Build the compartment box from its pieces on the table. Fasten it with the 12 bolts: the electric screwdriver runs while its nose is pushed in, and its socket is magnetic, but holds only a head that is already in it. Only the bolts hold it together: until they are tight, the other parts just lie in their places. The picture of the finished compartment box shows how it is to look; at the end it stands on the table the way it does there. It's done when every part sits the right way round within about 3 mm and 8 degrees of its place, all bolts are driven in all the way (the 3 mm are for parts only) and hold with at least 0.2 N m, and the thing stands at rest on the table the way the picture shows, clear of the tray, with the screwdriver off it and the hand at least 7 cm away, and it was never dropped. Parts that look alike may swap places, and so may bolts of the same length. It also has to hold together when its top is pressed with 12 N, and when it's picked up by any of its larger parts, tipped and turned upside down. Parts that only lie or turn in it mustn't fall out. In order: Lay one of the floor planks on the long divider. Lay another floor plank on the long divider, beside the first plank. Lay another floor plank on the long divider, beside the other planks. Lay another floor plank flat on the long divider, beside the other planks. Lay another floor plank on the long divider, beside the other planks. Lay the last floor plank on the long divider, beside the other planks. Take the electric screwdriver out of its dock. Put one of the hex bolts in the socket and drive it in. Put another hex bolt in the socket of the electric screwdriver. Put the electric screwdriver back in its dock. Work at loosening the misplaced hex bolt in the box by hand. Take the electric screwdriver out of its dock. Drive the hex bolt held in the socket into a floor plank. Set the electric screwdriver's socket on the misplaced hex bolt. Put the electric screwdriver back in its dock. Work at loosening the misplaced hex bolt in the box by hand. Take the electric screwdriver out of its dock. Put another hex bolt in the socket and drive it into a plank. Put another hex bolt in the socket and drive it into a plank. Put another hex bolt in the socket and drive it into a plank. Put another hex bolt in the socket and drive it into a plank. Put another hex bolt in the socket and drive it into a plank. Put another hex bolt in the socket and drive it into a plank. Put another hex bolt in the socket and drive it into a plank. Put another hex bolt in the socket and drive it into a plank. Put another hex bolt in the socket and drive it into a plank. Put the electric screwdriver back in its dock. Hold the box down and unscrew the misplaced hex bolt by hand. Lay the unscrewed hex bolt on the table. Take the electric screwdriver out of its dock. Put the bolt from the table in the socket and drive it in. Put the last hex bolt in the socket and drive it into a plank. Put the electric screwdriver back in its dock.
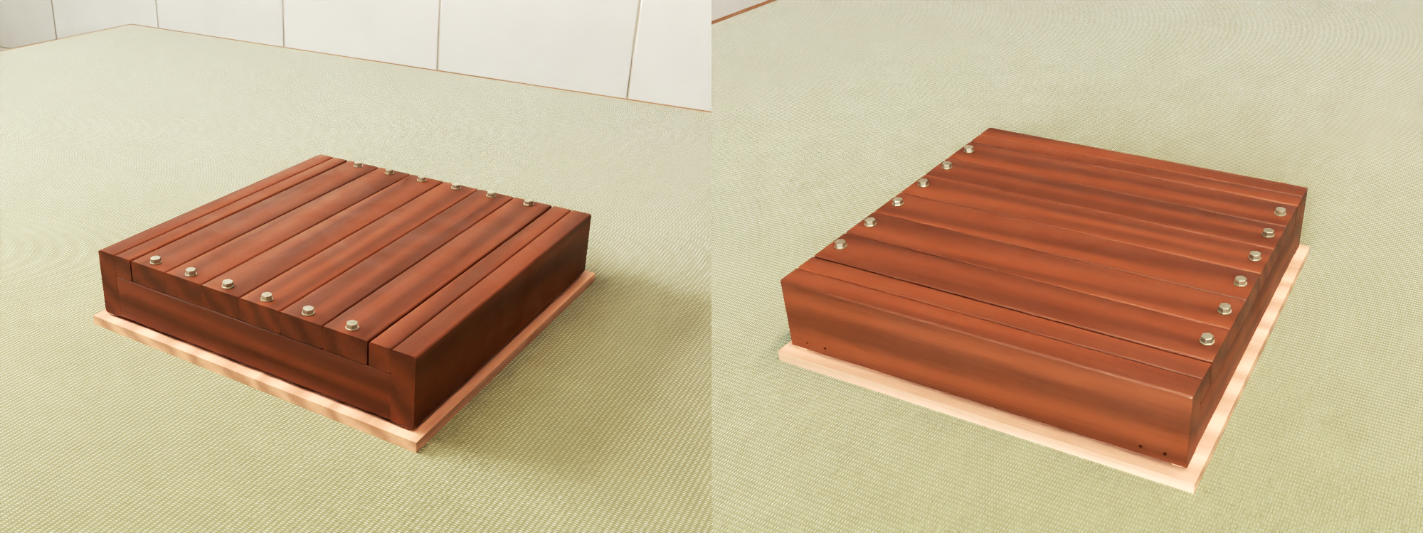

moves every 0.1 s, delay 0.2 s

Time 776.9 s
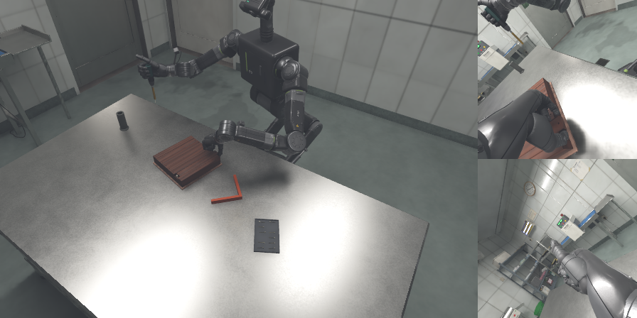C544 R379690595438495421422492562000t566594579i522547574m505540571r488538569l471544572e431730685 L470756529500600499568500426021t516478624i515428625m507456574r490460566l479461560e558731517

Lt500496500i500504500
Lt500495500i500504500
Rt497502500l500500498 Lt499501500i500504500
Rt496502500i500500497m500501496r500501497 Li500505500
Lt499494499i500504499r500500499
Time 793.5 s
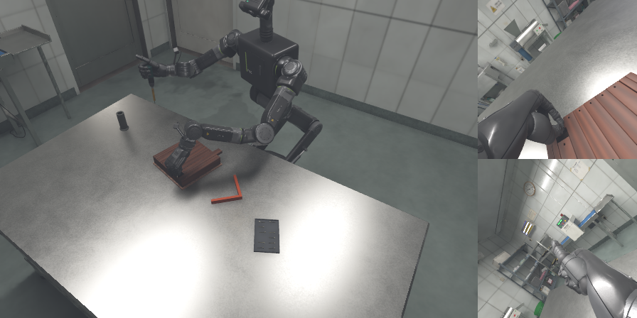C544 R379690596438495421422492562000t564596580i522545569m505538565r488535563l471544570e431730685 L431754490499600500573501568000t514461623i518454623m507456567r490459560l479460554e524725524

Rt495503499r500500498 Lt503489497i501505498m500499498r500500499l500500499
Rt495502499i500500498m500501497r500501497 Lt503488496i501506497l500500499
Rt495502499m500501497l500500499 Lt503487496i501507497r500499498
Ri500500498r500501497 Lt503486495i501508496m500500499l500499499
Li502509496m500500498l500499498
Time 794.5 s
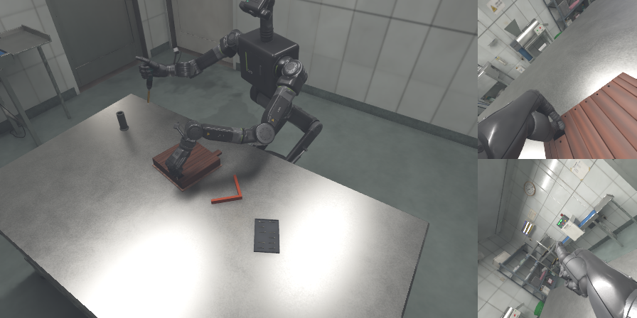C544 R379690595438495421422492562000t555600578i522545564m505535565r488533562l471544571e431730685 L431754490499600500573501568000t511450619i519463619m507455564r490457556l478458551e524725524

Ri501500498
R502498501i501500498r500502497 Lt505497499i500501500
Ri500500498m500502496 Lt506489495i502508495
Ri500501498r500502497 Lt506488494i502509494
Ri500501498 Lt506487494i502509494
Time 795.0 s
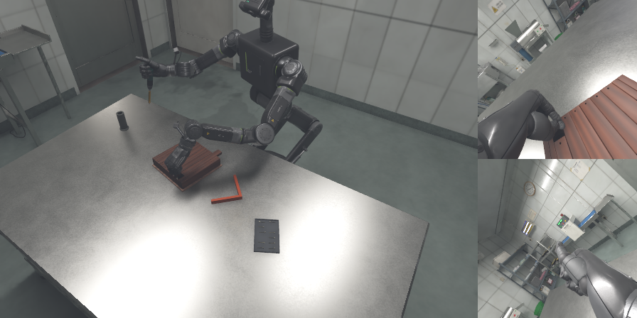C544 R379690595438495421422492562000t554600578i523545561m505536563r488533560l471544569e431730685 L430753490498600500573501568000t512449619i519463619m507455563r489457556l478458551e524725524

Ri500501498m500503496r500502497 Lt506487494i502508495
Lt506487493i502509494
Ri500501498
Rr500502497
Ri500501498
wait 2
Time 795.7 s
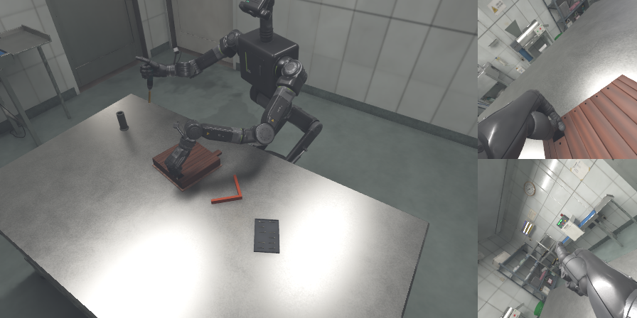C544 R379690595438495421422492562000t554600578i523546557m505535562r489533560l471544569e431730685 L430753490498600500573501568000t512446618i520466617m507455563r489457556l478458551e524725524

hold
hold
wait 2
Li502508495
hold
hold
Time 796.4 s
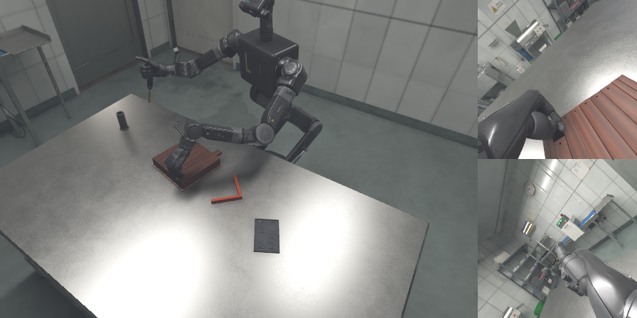C544 R379690595438495421422492562000t554600578i523546556m505535562r489533560l471544569e431730685 L430753490498600500573501568000t512445617i520467617m507455563r489457556l478458551e524725524

hold
hold
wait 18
Lt506490495
hold
hold
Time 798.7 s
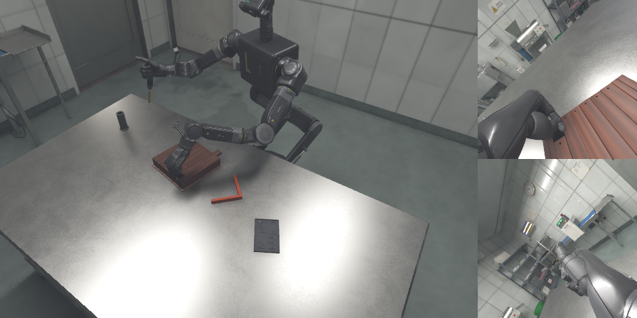C544 R379690595438495421422492562000t554600578i523546556m505535562r489533559l471544569e431730685 L430753490498600500573501568000t512445617i520467617m507455563r489457556l478458551e524725524

hold
hold
hold
hold
hold
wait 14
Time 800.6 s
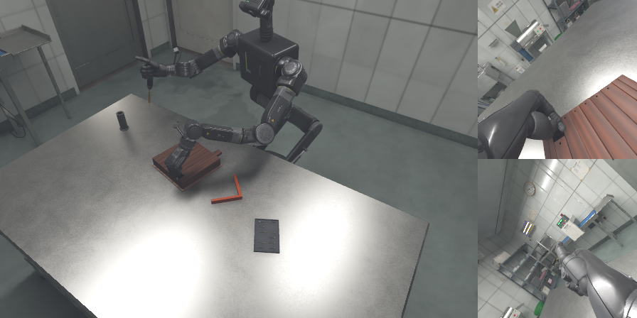C544 R379690595438495421422492562000t554600578i523546556m505535562r489533559l471544569e431730685 L430753490498600500573501568000t512445617i520467617m507455563r489457556l478458551e524725524

hold
hold
hold
hold
hold
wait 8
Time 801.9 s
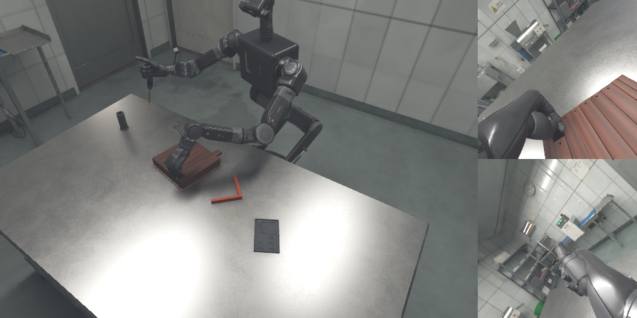C544 R379690595438495421422492562000t554600578i523546556m505535562r489533559l471544569e431730685 L430753490498600500573501568000t512445617i520467617m507455563r489457556l478458551e524725524

hold
hold
hold
hold
hold
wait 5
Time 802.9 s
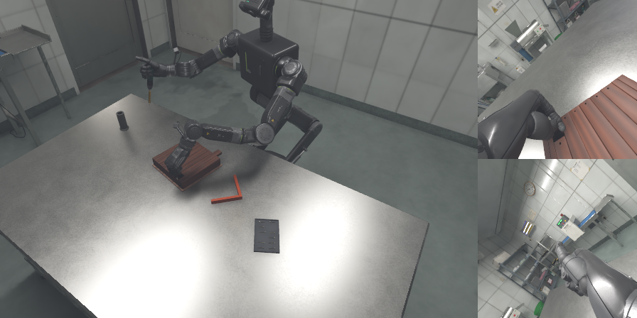C544 R379690595438495421422492562000t554600578i523546556m505535562r489533559l471544569e431730685 L430753490498600500573501568000t512445617i520467617m507455563r489457556l478458551e524725524

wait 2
R502496500
R502492500
R501488500
R499487499
R494489497501499499500
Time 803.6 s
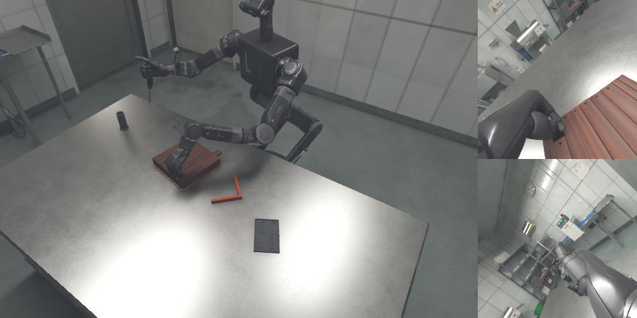C544 R379689595438495421422492562000t554600578i523546556m505535562r489533559l471544569e430729685 L430753490498600500573501568000t512445617i520467617m507455563r489457556l478458551e524725524

R489490496501498498500
R484492494501497498500e493490497
R481493491502496498500
R477496489502496497500
R475498488502496496500
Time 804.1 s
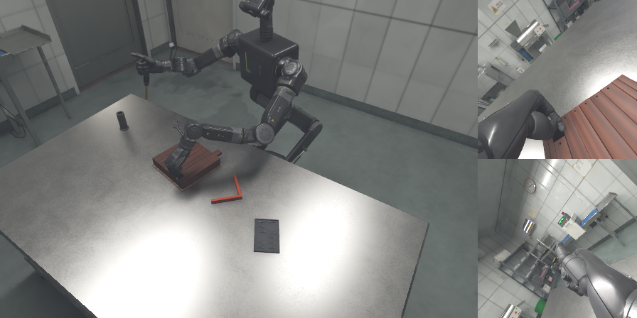C544 R375684593440497420420493560000t554600578i523546556m505535562r489533559l471544569e428726683 L430753490498600500573501568000t512445617i520467617m507455563r489457556l478458551e524725524

R474500488502495496500e493489494
R473499488503495497500
R473500488503495497500
R473500487502495496500e493488491
R473500487502495496500
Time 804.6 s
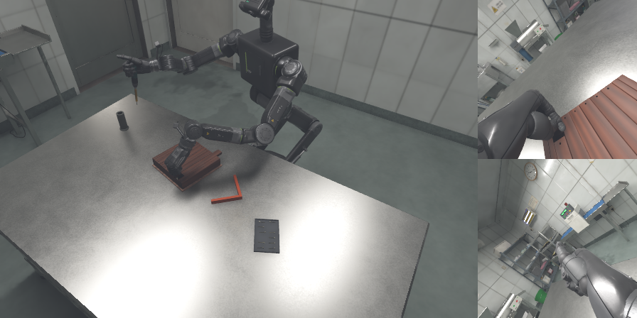C544 R363684587446502416416496554000t554600578i523546556m505535562r489533559l471544569e425721679 L430753490498600500573501568000t512445617i520467617m507455563r489457556l478458551e524725524

R475500487503495497500
R476501488503495497500
R476501489502496497500r500502497e494486488
R479500490502496497500
R483500491502497497500
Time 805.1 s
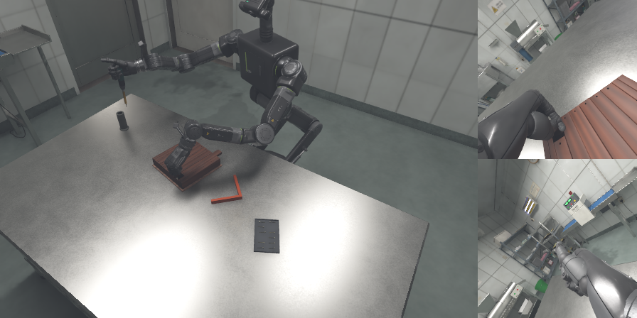C544 R347685579455509411411499545000t554600578i523546556m505535562r489533559l471544569e421715674 L430753490498600500573501568000t512445617i520467617m507455563r489457556l478458551e524725524

R488500493502498498500
R492500495501498499500
R496498497501499499500
hold
R502498500
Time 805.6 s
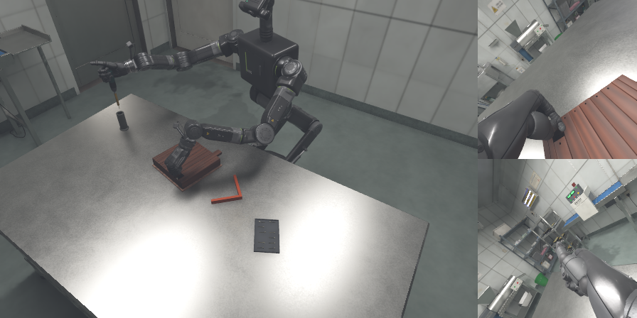C544 R339686575460512409408502540000t554600578i523546556m505535562r489533559l471544569e420710669 L430753490498600500573501568000t512445617i520467617m507455563r489457556l478458551e524725524

hold
hold
hold
hold
hold
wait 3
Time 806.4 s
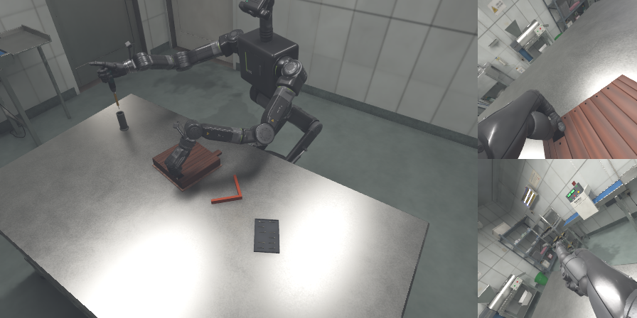C544 R338687575460512409408502540000t554600578i523546556m505535562r489533559l471544569e419710668 L430753490498600500573501568000t512445617i520467617m507455563r489457556l478458551e524725524

hold
hold
hold
hold
hold
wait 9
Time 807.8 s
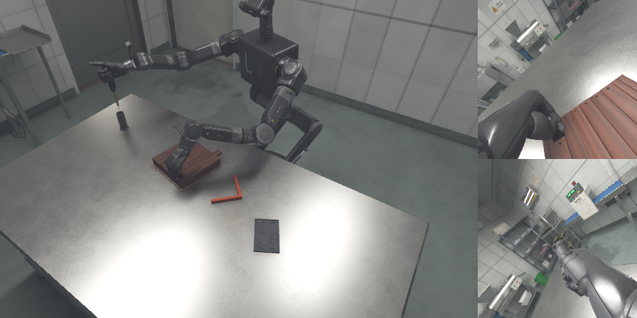C544 R338687575460512409408502540000t554600578i523546556m505535562r489533559l471544569e419710668 L430753490498600500573501568000t512445617i520467617m507455563r489457556l478458551e524725524

hold
hold
hold
hold
hold
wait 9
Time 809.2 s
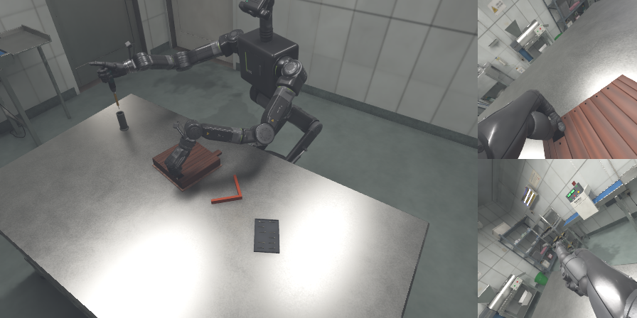C544 R338687575460512409408502540000t554600578i523546556m505535562r489533559l471544569e419710668 L430753490498600500573501568000t512445617i520467617m507455563r489457556l478458551e524725524

hold
hold
hold
hold
hold
R501499500
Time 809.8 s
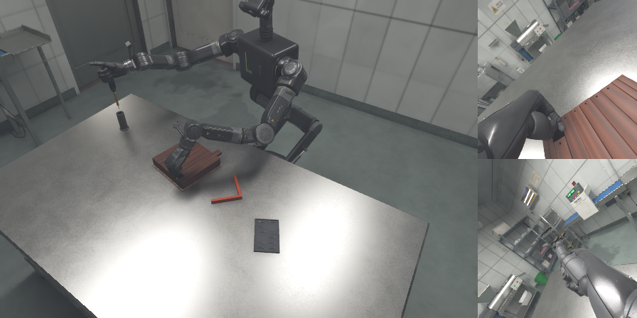C544 R338687575460512409408502540000t554600578i523546556m505535562r489533559l471544569e419710668 L430753490498600500573501568000t512445617i520467617m507455563r489457556l478458551e524725524

R501501499
R501503498
R500504498
R500504499
R501505500
R501506500
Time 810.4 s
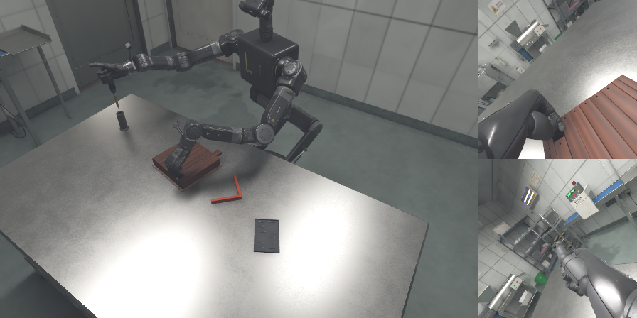C544 R338688574460512409408502540000t554600578i523546556m505535562r489533559l471544569e420711668 L430753490498600500573501568000t512445617i520467617m507455563r489457556l478458551e524725524

R501507500
R501507500500500500500
R502508500e501502501
R502509500
R502509501
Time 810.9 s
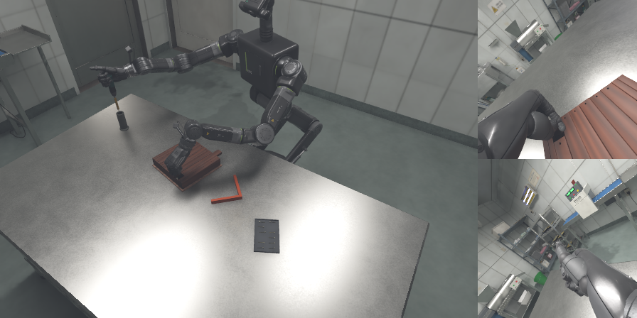C544 R337692574460512409408502540000t554600578i523546556m505535562r489533559l471544569e421713668 L430753490498600500573501568000t512445617i520467617m507455563r489457556l478458551e524725524

R502510500
R502510500
R502512500
R502513500
R502513500
